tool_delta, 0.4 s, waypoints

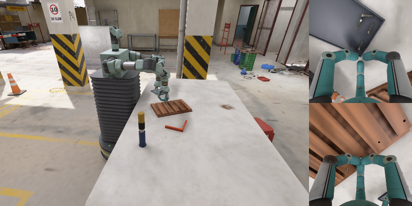R 87 665 1299, 0 99 -11, -55 9 83, 1, tips 0 -9 132, 8 5 132, -6 4 131. L 41 685 1493, -1 100 0, 100 1 3, 12, tips 0 14 133, 12 -6 133, -12 -7 133. Base. Camera 702, 0 47 88, 100 0 0

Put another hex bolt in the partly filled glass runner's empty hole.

R500500504500500500499t501500500i498500499m503499497 L500500500500500500499t500500500i499500499m500500500 B500500500
